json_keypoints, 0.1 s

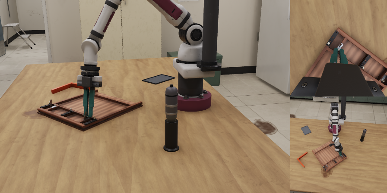R 410 114 796, 12 24 -97, 95 -32 4, 6. Camera 360 1285 1254, -13 -94 -33, -99 14 -2
{"arm": {"points": [396.3, 85.4, 911.6, 397.8, 117.8, 795.4, 422.5, 109.5, 796.3]}}

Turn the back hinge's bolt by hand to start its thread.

{"arm": {"points": [396.3, 86.5, 911.6, 395.4, 119.6, 795.3, 424.8, 109.7, 796.4]}}
